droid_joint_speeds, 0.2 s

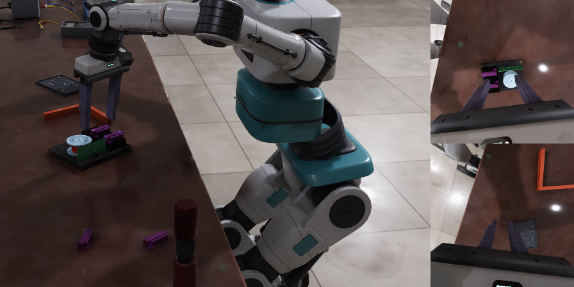R joints 112 62 -97 98 -78 101 -69, 451 -345 127, 1 -1 -100, 96 28 0, 32. L joints 121 29 -118 89 -62 70 0, 520 117 102, 10 -14 -99, 78 62 -1, 72. Torso joints 201. Base. Camera 589 1675 758, -20 -88 -42, -98 21 4

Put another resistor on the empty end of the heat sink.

[-0.01, 0.00, 0.00, 0.01, -0.01, -0.01, 0.00, 0.75, 0.05, 0.45, -0.13, -0.06, -0.02, 0.19, -0.27, 0.44, 0.004, 0.000, 0.000, 0.00]
